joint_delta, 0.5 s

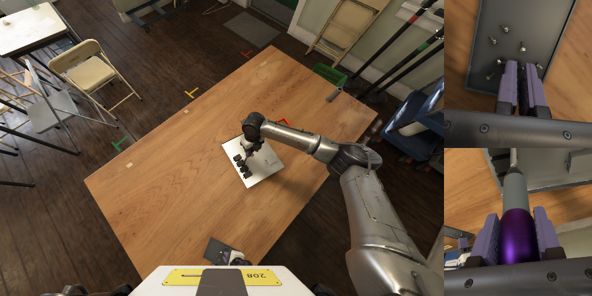R joints 59 30 -84 92 72 -94 34, 464 -140 218, -24 -12 -96, 48 -88 -1, 36. L joints -25 2 -71 91 -35 -99 147, -12 -28 34, 9 34 -93, 96 -27 0, 7. Torso joints 520. Base. Head 0 69. Camera 216 0 883, 36 0 -93, 0 -100 0

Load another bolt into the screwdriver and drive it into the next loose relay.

R495494496489494505496464 L498497508480498521504501
